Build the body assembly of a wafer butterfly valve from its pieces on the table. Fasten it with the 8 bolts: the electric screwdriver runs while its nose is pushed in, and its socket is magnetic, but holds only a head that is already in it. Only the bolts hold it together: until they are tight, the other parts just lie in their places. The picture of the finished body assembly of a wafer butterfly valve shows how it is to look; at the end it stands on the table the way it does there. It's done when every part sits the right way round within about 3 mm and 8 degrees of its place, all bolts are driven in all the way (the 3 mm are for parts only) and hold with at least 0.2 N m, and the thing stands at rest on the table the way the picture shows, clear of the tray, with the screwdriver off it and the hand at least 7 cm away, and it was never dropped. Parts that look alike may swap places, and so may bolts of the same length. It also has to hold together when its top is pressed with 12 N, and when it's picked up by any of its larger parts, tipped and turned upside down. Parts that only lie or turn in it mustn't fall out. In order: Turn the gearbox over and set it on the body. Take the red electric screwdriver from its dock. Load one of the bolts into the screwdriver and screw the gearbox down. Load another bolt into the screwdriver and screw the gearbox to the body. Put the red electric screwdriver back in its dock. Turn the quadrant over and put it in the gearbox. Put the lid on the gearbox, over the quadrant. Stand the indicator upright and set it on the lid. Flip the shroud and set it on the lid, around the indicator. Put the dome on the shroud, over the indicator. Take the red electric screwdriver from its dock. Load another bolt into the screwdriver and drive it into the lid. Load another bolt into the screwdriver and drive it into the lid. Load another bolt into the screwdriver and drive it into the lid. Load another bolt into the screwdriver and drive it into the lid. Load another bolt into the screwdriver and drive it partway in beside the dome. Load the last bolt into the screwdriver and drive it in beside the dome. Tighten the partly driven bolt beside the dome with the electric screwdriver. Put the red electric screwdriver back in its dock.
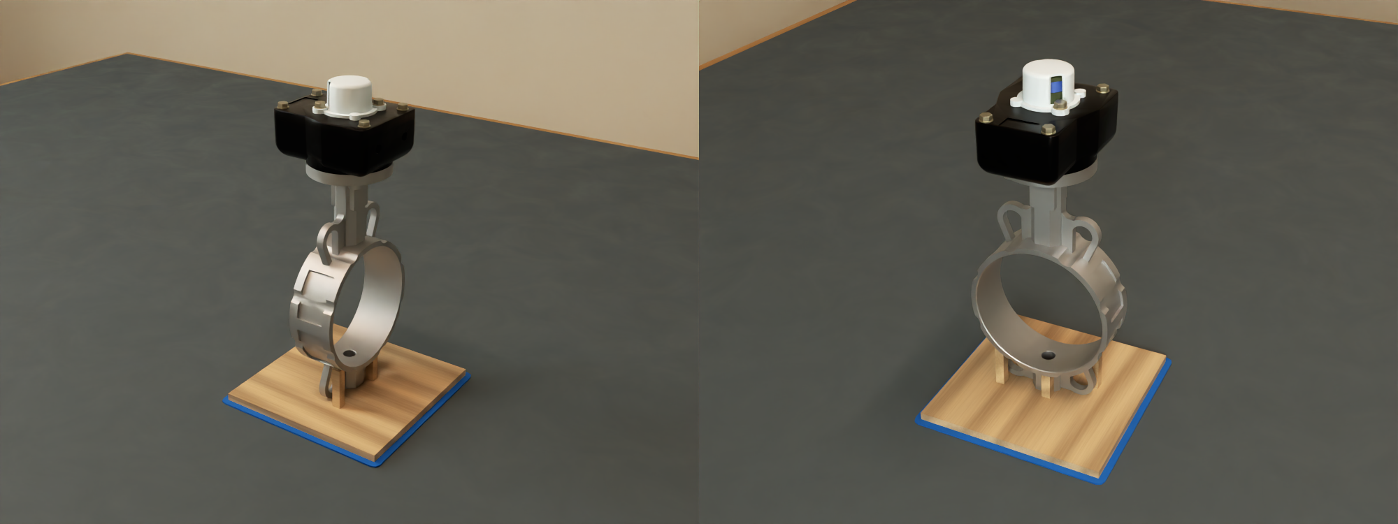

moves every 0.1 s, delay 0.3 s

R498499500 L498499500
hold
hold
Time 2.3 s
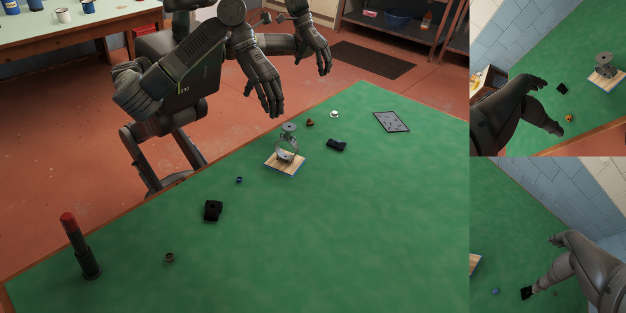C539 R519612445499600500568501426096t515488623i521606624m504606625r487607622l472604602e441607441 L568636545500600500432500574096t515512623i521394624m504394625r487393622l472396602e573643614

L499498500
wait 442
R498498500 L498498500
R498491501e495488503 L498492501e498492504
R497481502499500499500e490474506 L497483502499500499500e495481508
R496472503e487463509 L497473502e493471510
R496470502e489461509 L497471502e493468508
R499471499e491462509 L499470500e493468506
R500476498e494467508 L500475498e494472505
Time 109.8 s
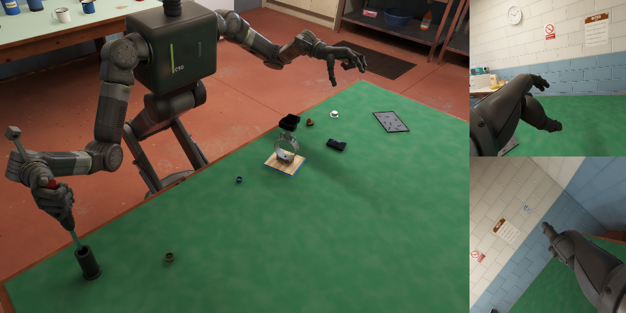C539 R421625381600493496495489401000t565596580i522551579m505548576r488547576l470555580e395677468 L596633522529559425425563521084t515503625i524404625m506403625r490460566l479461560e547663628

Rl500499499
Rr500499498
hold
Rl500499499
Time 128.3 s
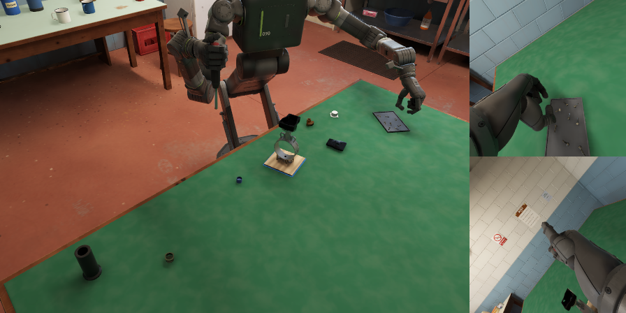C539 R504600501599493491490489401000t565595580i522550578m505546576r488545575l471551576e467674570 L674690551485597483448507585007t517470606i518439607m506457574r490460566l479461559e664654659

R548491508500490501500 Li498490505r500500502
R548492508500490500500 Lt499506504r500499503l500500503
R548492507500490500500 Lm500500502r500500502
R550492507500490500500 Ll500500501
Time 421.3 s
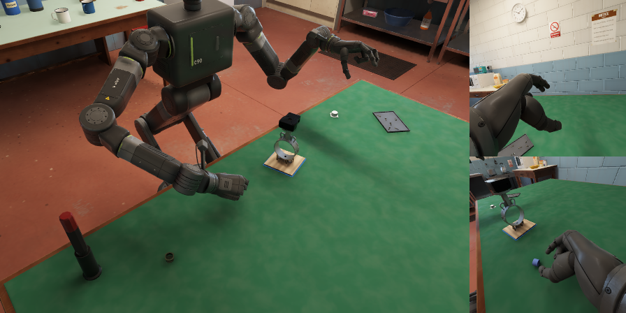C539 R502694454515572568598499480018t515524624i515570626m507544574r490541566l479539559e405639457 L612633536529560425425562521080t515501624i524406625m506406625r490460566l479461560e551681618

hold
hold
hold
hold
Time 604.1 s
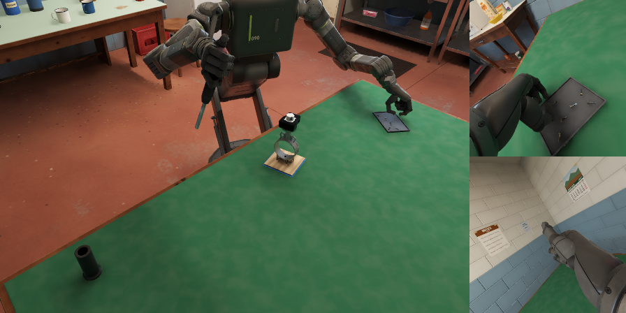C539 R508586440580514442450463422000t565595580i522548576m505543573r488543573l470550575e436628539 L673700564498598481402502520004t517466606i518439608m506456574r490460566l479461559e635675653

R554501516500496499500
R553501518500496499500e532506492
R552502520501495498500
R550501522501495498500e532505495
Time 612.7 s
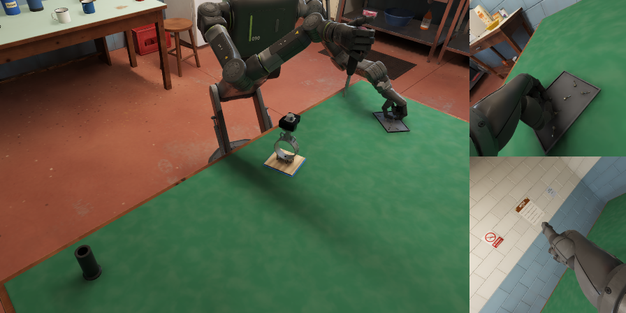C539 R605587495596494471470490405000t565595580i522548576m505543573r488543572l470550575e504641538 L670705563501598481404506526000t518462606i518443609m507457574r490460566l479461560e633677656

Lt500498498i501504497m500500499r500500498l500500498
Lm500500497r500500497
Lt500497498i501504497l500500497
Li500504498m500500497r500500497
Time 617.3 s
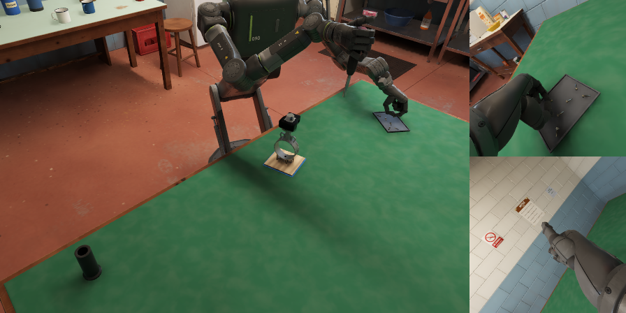C539 R605587495596494471470490405000t565595580i522548576m505543573r488543572l470550575e504641538 L670701564501598481404506526000t518460606i519447608m507456568r490459561l479459555e634676655

hold
hold
hold
hold
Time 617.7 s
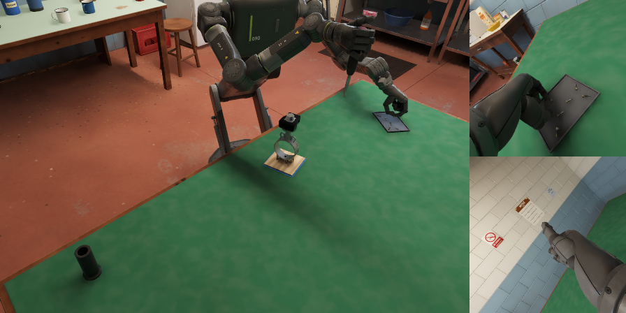C539 R605587495596494471470490405000t565595580i522548576m505543573r488543572l470550575e504641538 L670701564501598481404506526000t518460606i519447609m507456568r490459561l479460555e634676655

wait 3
L499497500
R497492501 L498491500
R495486502 L497484499500501501500
R486484506 L492480494500504504500
R477489511 L485481488500507508500
R473498511 L480484484500509511500
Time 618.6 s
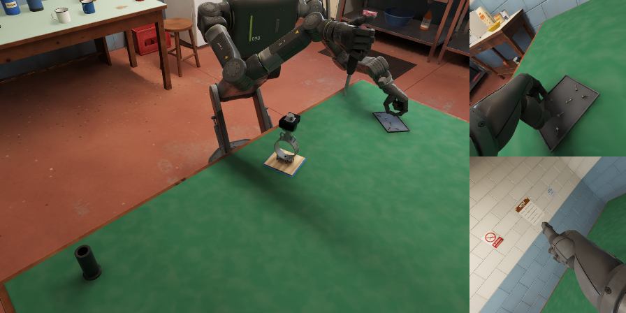C539 R605586495595494471470490405000t565595580i522548576m505543573r488543572l470550575e504640538 L670699563500598481404506526000t518460606i519447609m507456568r490459561l479460555e634676655

R477506510e482510498 L477487482500511513500
R486509506i500500497r500500497 L476489481499512514500
R495507503 L477490481498512514500
R499505502 L477491481497512514500
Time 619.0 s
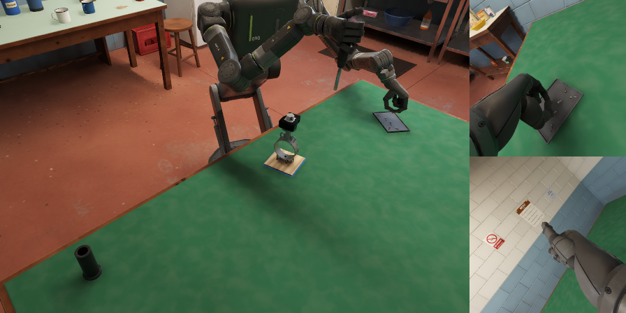C539 R596584498595494471470490405000t565595580i522548576m505543573r488543572l470550575e500641537 L664693558487597481407494536000t518460606i519447609m507456568r490459561l479460555e636674650

R499503501l501500499 L478491482496511514500
Ri500500497 L478491482495511514500
R498500501 L479491483495512514500
L478492483494512514500
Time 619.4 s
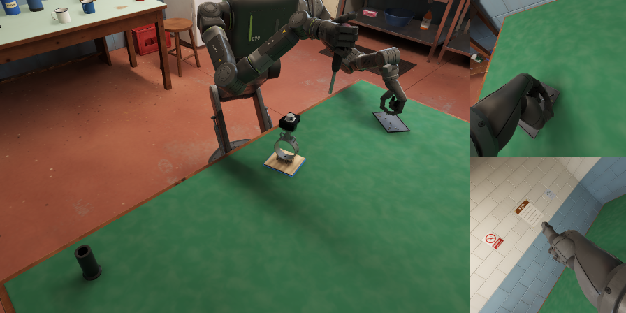C539 R594587499595494471470490405000t565595580i522547576m505543573r488542572l470550575e497644537 L654689550465592483417478551000t518460606i519447609m507456568r490459561l479460555e637674642

Ri500500497 L479492483493511515500
L479493483492510515500
L480493483492510514500
Ri500500497r500500497 L479493483492510514500
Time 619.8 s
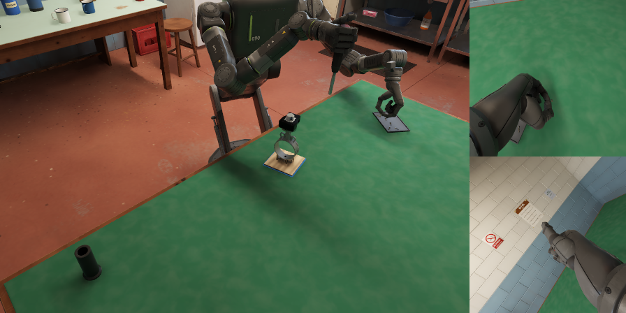C539 R594588499595494471470490405000t565595580i522547575m505543573r488542572l471550575e497645537 L645686543445582484432467566000t518460606i519447609m507456568r490459561l479460555e636674636

L479493484491509514500i500502499
L479493484490508514500
L479493484490508514500
L477493483489507515500
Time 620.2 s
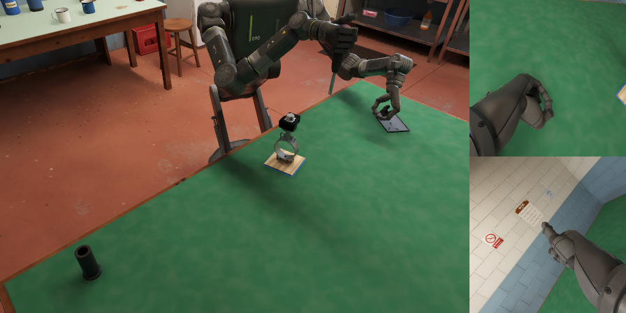C539 R594588499595494471470490405000t565595580i522547575m505543573r488542572l471550575e497645537 L636683535427567485450463578000t518460606i519447609m507456568r490459561l479460555e633675629

L477493482489506515500
L477493483489505514500
L477493483489505514500
L476493482489504514500
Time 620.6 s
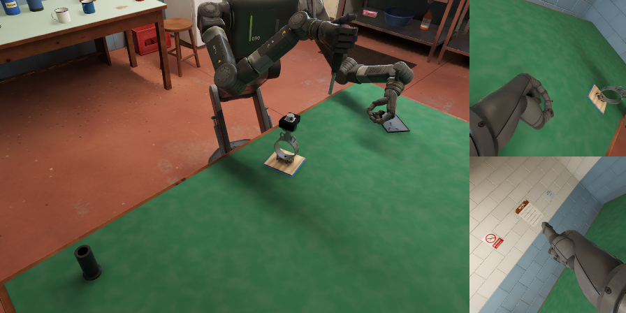C539 R594588499595494471470490405000t565595580i522547575m505543573r489542572l471550575e497645537 L627680528414548484466467588000t518460606i519447609m507456568r490459561l479460555e627678623

L476493482489503515500
L475493482489501514500
L473493481489501514500
L472492480489500514500e481504488
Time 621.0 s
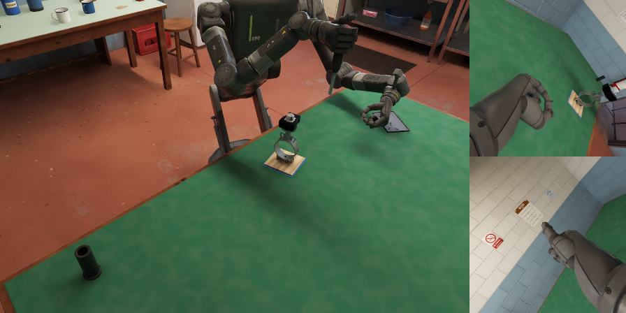C539 R594588499595494471470490405000t565595580i522547575m505543573r489542572l471550575e497645537 L619678522406530485477475594000t518460606i519447609m507456568r490459561l479460555e620680617

L471492479490499514500e487503492
L471492479491498514500e490502494
L470492478491497513500e489501493
L471492479492497512500e490500493
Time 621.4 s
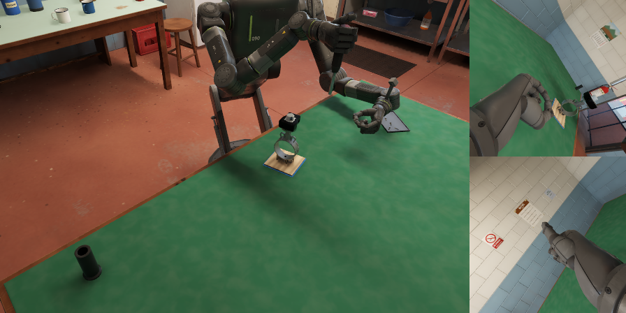C539 R594588499595494471470490405000t565595580i522547575m505543573r489542572l471550575e497645537 L607674512402506483483487598000t518460606i519447609m507456568r490459561l479460555e612682611

L472492481494497510500e491499493
L476493484496497508500e492499493
L479494486497497506500
L486496490498498504500
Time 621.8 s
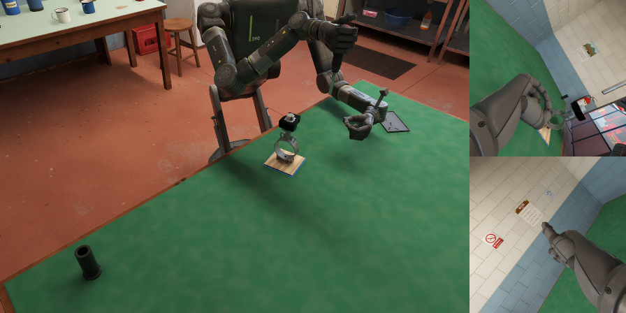C539 R594587499595494471470490405000t565595580i522547575m505543573r489542572l471550575e497645537 L597671504403488481482495598000t518460606i519447608m507456568r490459561l479459555e608682608

L491496494499499503500
L494497497
L495497498
L497497499499499500500
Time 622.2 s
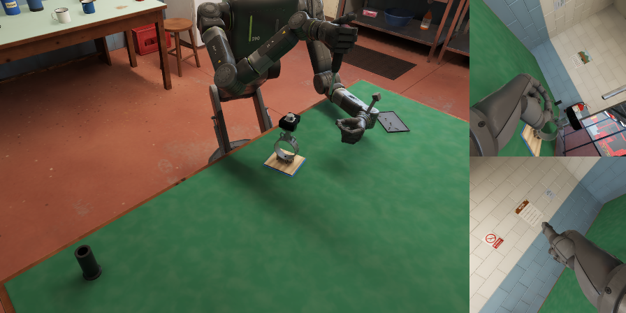C539 R594588499595494471470490405000t565595580i522547575m505543573r489542572l471550575e497645537 L589668497405478479479498598000t518460606i519447608m507456568r490459561l479459555e604682605

hold
L499499501500500500500
hold
R499498501
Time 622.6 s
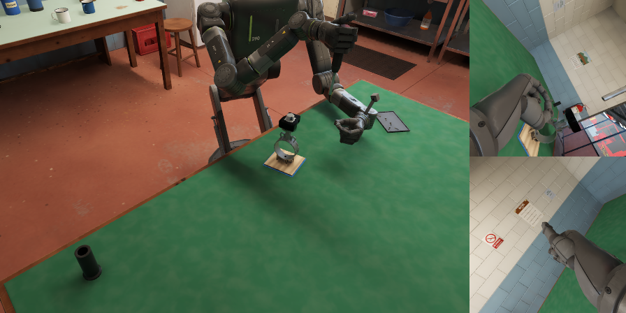C539 R594588499596494471470490405000t565595580i522547575m505543573r489542572l471550575e497645537 L587668496405477478478498598000t518460606i519447608m507456568r490459561l479459555e602682604

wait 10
Lt500498499
hold
hold
hold
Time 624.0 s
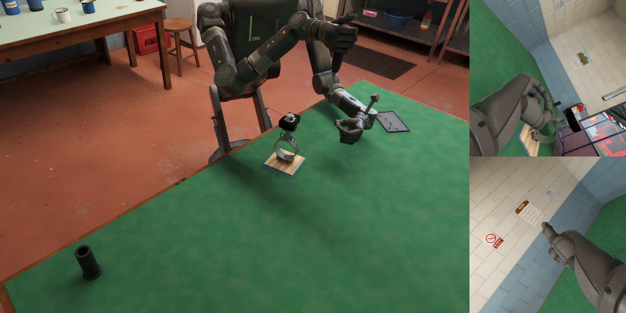C539 R594587499596494471470490405000t565595580i522547575m505543573r489542572l471550575e497645537 L587668496405477478478498598000t518460606i519447608m507456568r490459561l479459555e602682604

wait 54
Lt501498499
hold
hold
hold
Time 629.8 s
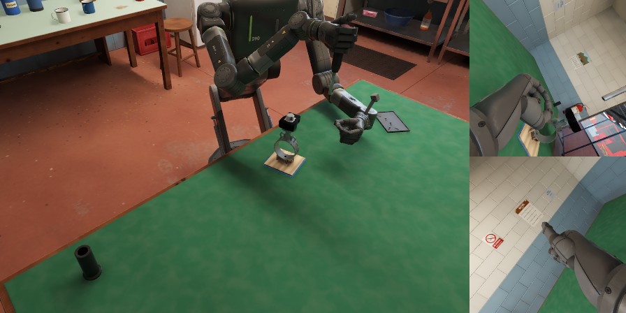C539 R594587499596494471470490405000t565595580i522547575m505543573r489542572l471550575e497645537 L587668496405477478478498598000t518460606i519447608m507456568r490459561l479459555e602682604

hold
hold
hold
hold
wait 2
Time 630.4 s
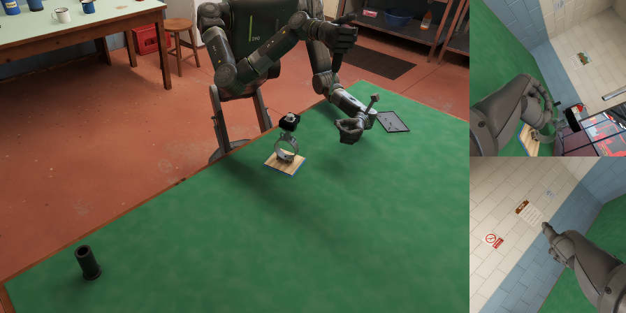C539 R594587499596494471470490405000t565595580i522547575m505543573r489542572l471550575e497645537 L587668496405477478478498598000t518460606i519447608m507456568r490459561l479459555e602682604

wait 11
R500499500
R503504498500502500500
R507511495499504499500
R512519493499507499500e512510508
R513524491498509498500
R511527491498510498500
R508530492498509498500e508512510 Lt500498498
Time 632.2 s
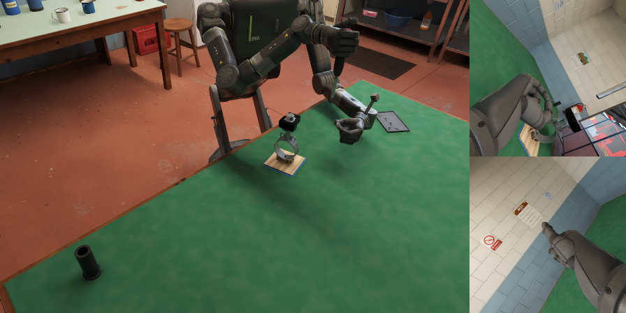C539 R596591497594493468467489406000t565595580i522547575m505543573r489542572l471550575e499646539 L587668496405477478478498598000t518460606i519447608m507456568r490459561l479459555e602682604

R504528496499506499500
R501525498500503499500e498509505
R499517500
R498509500
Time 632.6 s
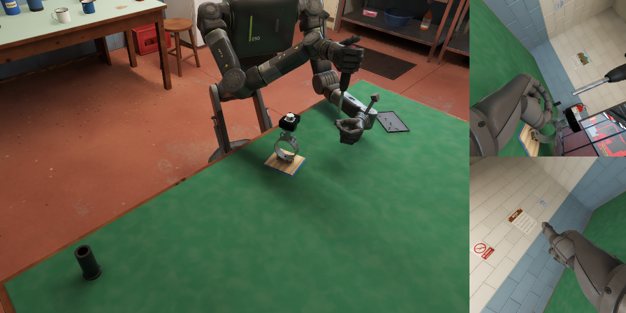C539 R601601494590490457456488411000t565595580i522547575m505543573r489542572l471550575e504652543 L588668496405477478478498598000t518460606i519447608m507456568r490459561l479459555e602682604

R499505501500500501500
R499503501
L499498501
hold
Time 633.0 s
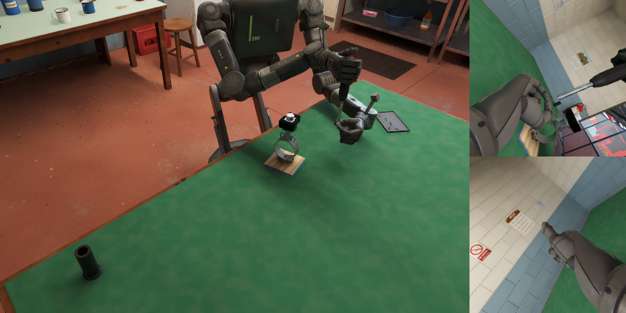C539 R601609493589488455454489412000t565595580i522547575m505543573r489542572l471550575e503655545 L587668496405477478478498598000t518460606i519447608m507456568r490459561l479459555e602682604

hold
Lt500498499
hold
hold
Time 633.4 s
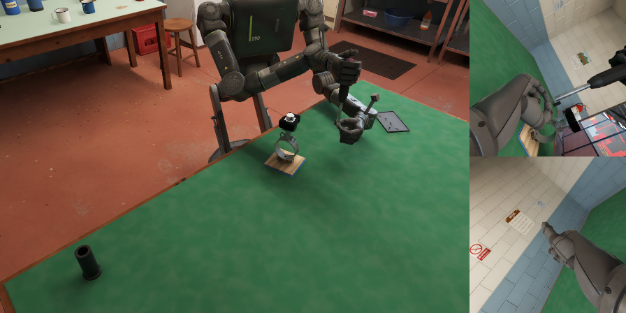C539 R601610493589489455454488412000t565595580i522547575m505543573r489542572l471550575e503656545 L587668496405477478478498598000t518460605i519447609m507456568r490459561l479459555e602682604

hold
hold
hold
R499499501
hold
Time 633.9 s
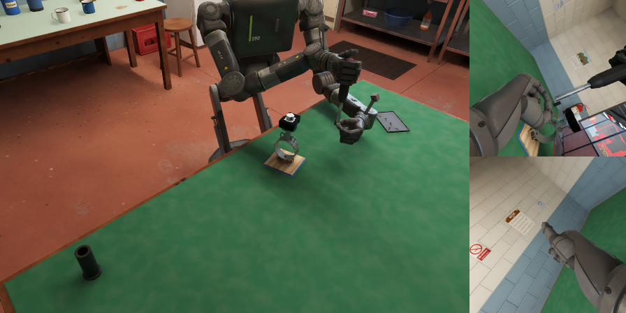C539 R601610493589489455454488412000t565595580i522547575m505543573r489542572l471550575e503656545 L588668497405477478478498598000t518460606i519447609m507456568r490459561l479459555e602682604

hold
R499498501
hold
hold
hold
Lt501498500
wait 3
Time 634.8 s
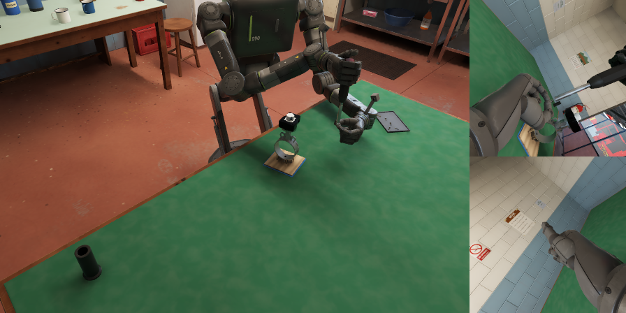C539 R601610493589489455454488412000t565595580i522547575m505543573r489542572l471550575e503656545 L588668497405477478478498598000t518460606i519447609m507456568r490459561l479459555e602682604

hold
Lt500498499
hold
hold
